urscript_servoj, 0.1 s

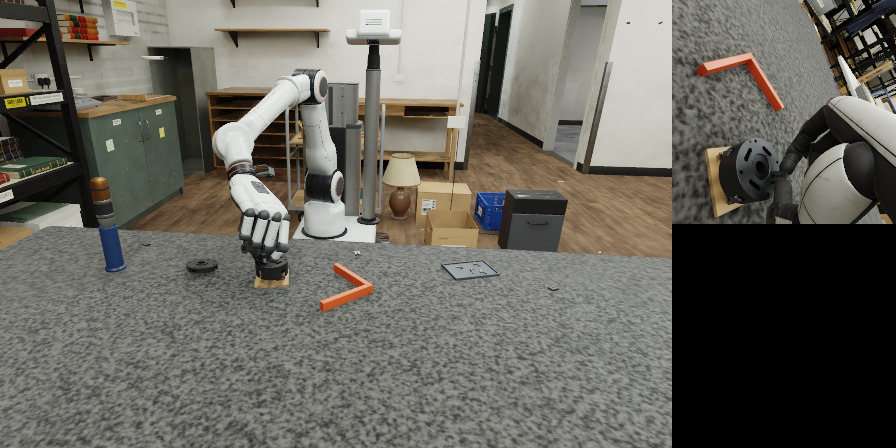R joints 17 11 98 32 56 -118, 687 -55 56, 31 -12 -94, 57 82 8, 0, tips 24 51 154, 26 80 156, 10 64 89, -14 61 79, -31 59 72. Torso joints 233. Base. Camera 1521 212 487, -92 -11 -36, -12 99 1
servoj([0.2884, 0.2007, 1.7173, 0.5579, 0.9855, -2.0559])
rq_move(255)
set_thumb([0.024, 0.051, 0.154])
set_index([0.026, 0.080, 0.156])
set_middle([0.010, 0.064, 0.089])
set_ring([-0.014, 0.061, 0.079])
set_little([-0.031, 0.059, 0.072])
set_torso([0.233])
set_base([0.000, 0.000, 0.0000])

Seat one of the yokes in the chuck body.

servoj([0.2971, 0.2408, 1.6611, 0.5143, 1.0624, -2.0206])
set_thumb([0.026, 0.065, 0.148])
set_index([0.029, 0.066, 0.148])
set_middle([0.010, 0.063, 0.089])
set_ring([-0.015, 0.061, 0.079])
set_little([-0.030, 0.059, 0.072])
